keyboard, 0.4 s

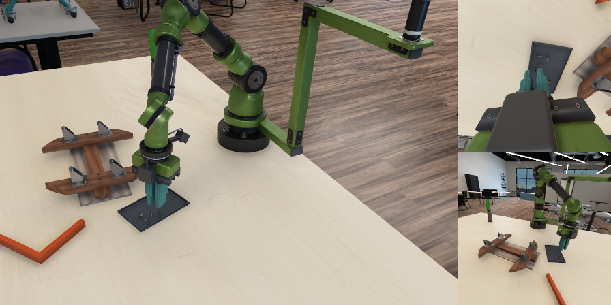R -149 613 756, -6 100 3, -91 -7 40, 13. Camera 674, 2 54 84, 100 -3 0

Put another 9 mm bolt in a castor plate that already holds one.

> d1 f2
